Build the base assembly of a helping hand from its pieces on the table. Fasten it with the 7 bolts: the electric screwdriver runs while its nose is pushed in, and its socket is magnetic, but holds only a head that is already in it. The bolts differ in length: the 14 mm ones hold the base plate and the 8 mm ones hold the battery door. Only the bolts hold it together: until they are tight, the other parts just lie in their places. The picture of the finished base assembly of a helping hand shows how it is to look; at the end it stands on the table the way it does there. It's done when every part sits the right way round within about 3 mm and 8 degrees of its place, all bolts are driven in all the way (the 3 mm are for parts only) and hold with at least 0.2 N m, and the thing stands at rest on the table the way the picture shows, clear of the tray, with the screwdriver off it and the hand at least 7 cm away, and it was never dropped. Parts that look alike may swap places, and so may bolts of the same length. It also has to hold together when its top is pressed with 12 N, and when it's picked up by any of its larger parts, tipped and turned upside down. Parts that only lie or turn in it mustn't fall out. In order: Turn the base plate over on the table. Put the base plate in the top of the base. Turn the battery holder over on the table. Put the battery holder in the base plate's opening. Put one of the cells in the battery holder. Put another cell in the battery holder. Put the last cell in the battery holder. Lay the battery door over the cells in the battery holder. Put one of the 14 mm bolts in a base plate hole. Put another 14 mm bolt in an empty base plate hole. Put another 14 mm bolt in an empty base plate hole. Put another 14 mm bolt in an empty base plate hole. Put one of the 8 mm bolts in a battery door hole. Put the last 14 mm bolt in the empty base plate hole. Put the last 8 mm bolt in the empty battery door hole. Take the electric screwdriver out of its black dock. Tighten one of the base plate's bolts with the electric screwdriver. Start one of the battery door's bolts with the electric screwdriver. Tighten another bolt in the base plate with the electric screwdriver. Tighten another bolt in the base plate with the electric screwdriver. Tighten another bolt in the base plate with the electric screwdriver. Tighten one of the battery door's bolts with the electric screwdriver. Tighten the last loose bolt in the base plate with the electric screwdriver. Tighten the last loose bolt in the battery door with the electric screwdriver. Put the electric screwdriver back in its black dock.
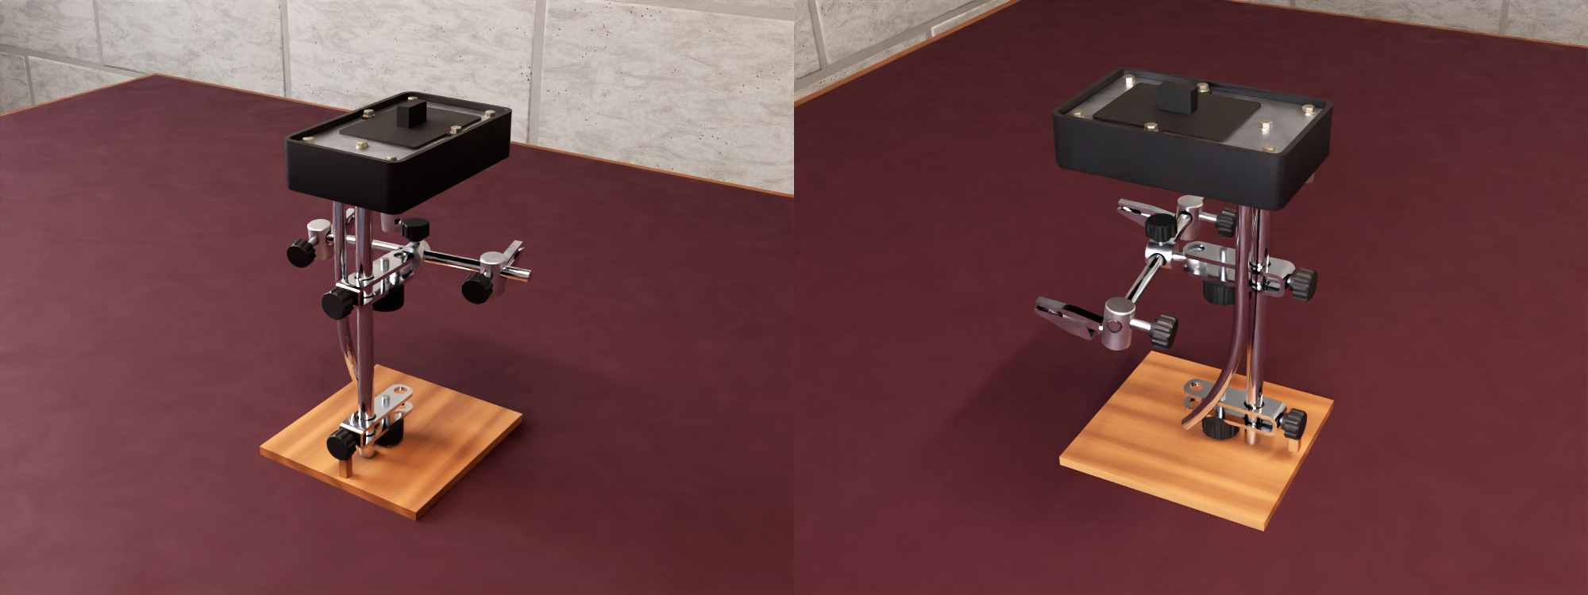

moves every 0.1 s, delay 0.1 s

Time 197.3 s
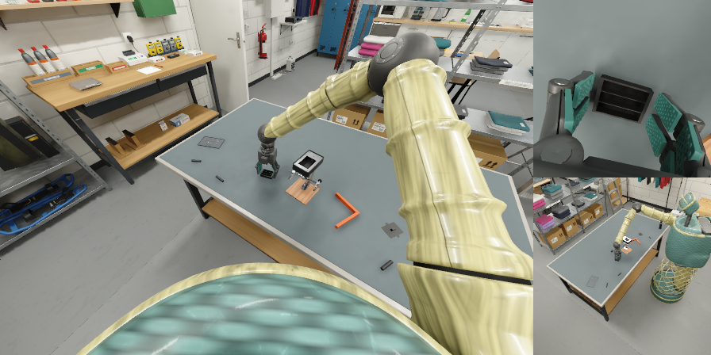C548 R502668413500600500594500465070e570531353 E503548

hold
hold
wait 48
R500495500
R500487500501501500500
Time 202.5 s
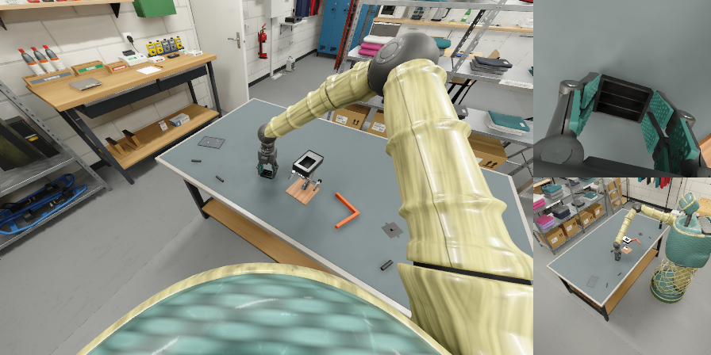C548 R502668413500600500594500465063e570531353 E503548

R501476500501504501500
R504464502500510500500
R509457505500517500500
R513454506500522500500
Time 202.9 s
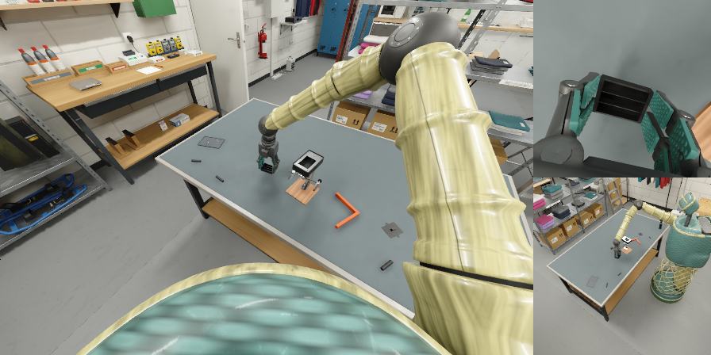C548 R504653414500600501587501451063e572520348 E503548

R515454506499525500500
R513456505499526500500e506472484
R511457505500526500500
R512453505500526500500
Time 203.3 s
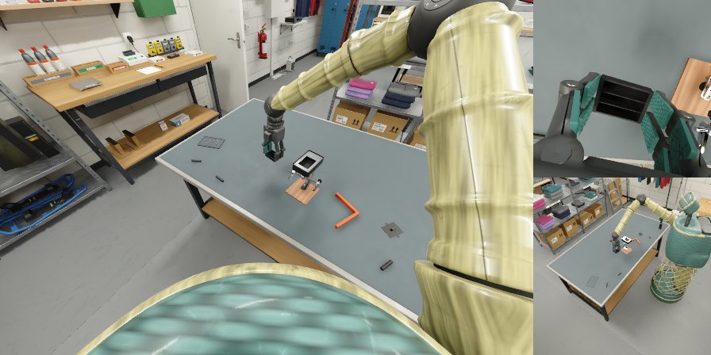C548 R509636416500600501566501425063e574510343 E503548

R513450504499527499500
R514453503499526499500
R514460500500526500500
R516466495500526500500e503475479
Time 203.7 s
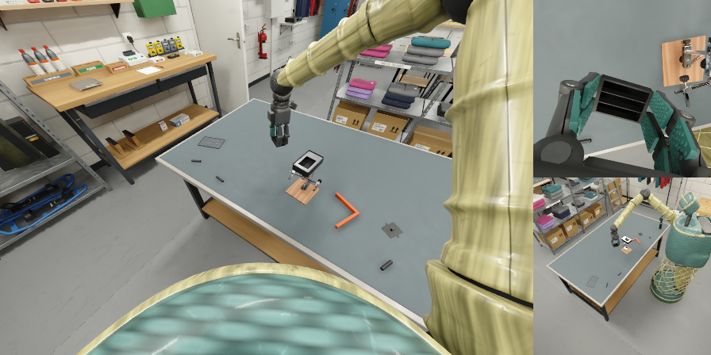C548 R515616417500600500531500405063e574497334 E503548

R518473487500526500500
R519482479500526500500
R520492473499526500500
R523501466499526499500
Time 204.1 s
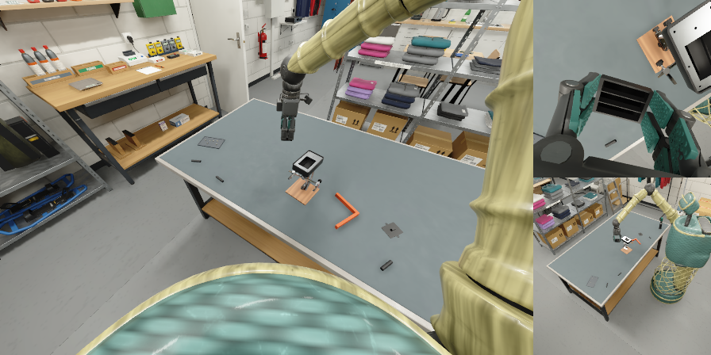C548 R523606410500600501491501400063e575485324 E503548

R527505461499526499500
R528505459499526500500
R527506461500525500500
R526510463500524499500
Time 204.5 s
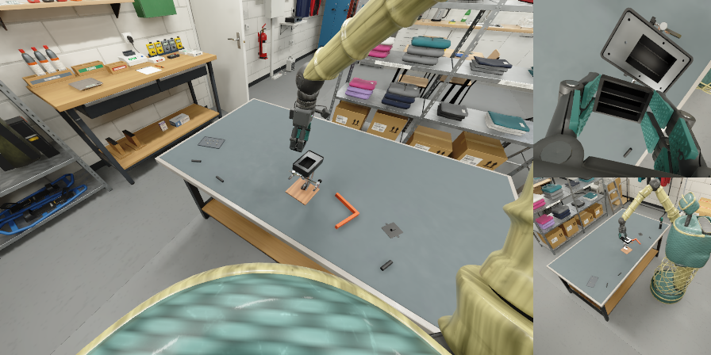C548 R535608394500600501453500412063e575475312 E503548

R520514471499519499500
R510518485499510500500
R503516496499503500500
R500509500
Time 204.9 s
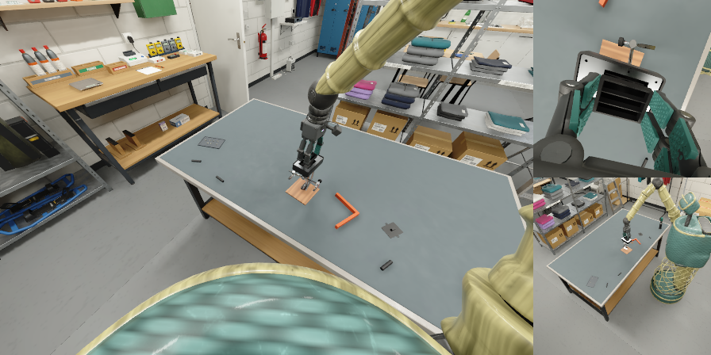C548 R542615383500600500433500425063e573470306 E503548

hold
hold
hold
hold
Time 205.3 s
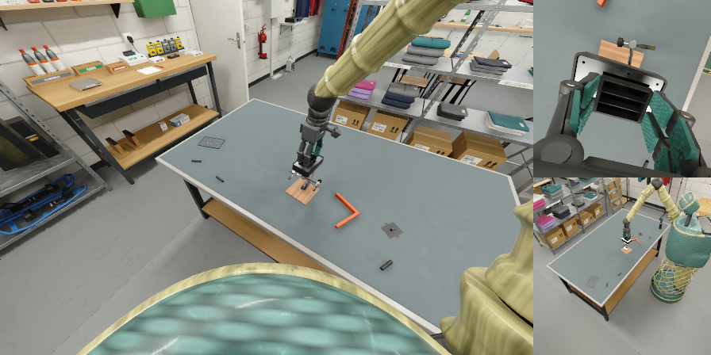C548 R542616383500600500433500425063e573471307 E503548

hold
hold
hold
hold
hold
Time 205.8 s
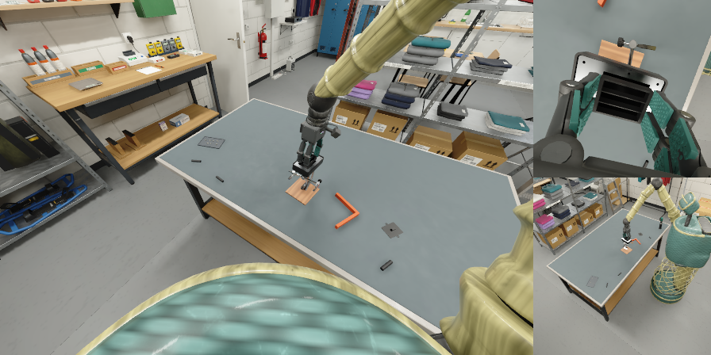C548 R542616383500600500434500425063e573471307 E503548

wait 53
R500502499
R501505499
R501506499
R500504500
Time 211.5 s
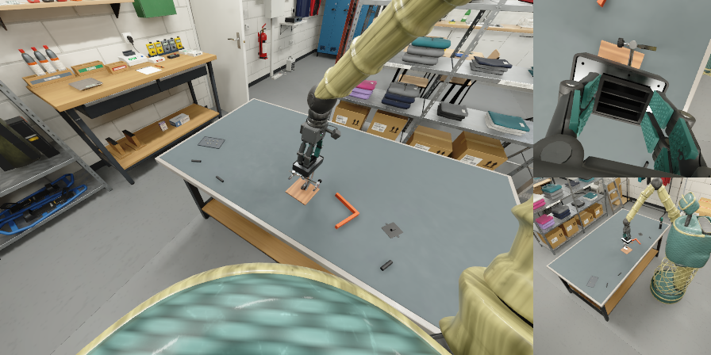C548 R542617383500600500434500425063e573471307 E503548

hold
R499501499
R500501499
hold
